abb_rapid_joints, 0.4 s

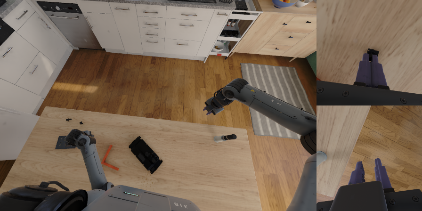R joints 87 42 -111 88 -67 -1 7, 509 -279 176, 0 0 -100, 77 64 0, 24. L joints -16 -9 43 109 32 -89 -140, 186 502 37, -4 8 -100, 91 42 0, 5. Torso joints 676. Base. Head 10 68. Camera 216 10 864, 37 7 -93, 18 -98 0
T_ROB_R: MoveAbsJ [86.8,41.7,-110.6,88.1,-67.4,-1.5,6.7], vmax, fine, tool0;
T_ROB_R: g_MoveTo 24.1;
T_ROB_L: MoveAbsJ [-16.1,-9.0,42.6,108.6,32.1,-89.1,-140.3], vmax, fine, tool0;
T_ROB_L: g_MoveTo 4.8;
Set_torso [676.5];
Set_base [0.0,0.0,0.0];
Set_head [10.1,67.9];

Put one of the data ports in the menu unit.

T_ROB_L: MoveAbsJ [-19.1,-6.4,40.2,113.9,32.3,-94.7,-137.2], vmax, fine, tool0;
T_ROB_L: g_MoveTo 0.0;
Set_base [0.1,0.0,0.0];
Set_head [10.3,67.9];
